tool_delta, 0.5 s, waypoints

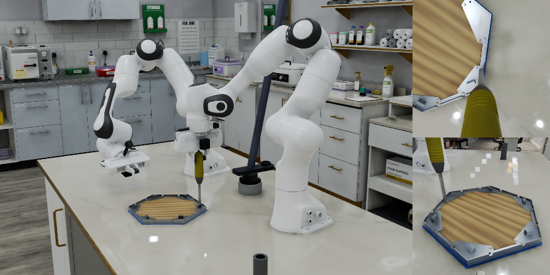R -306 602 1951, 62 25 -74, -77 0 -64, 2. L -37 509 1800, 0 100 -1, 82 1 57, 34. Camera 707, 0 23 97, 100 2 0

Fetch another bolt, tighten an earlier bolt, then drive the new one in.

R500499500500500500499 L500500499500500500493
